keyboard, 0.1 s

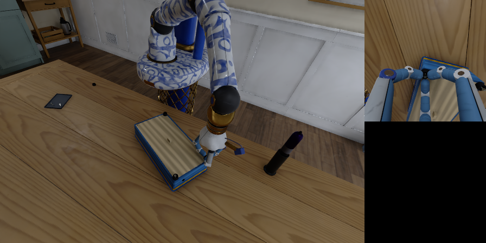R 135 503 363, 0 100 0, -93 0 -36, 11, tips 0 -14 132, 12 7 132, -12 7 132. Base. Camera 577, 6 68 73, 100 -9 0

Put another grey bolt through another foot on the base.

> r2 s1 z2
